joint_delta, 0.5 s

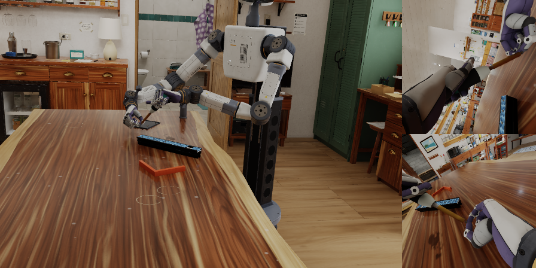R joints 33 28 -31 59 104 -54 -13, 622 -146 45, -21 82 -53, 97 25 0, 0, tips 18 41 105, 19 53 107, 7 45 63, -10 43 56, -22 42 51. L joints 29 11 -53 95 -37 -46 25, 641 -21 154, 82 20 -54, -53 65 -55, 0, tips 67 -95 78, 21 -31 80, 6 -26 65, -12 -25 57, -27 -27 51. Torso joints 702. Base. Camera 1687 1488 574, -64 -72 -28, -76 65 5

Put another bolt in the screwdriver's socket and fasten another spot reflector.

R500500500501500500500500t501504499i501496498m500500501r500499500l500500500 L499493499495497499502500t498500502i501500496m500496496r500497496l501500500 B500500500
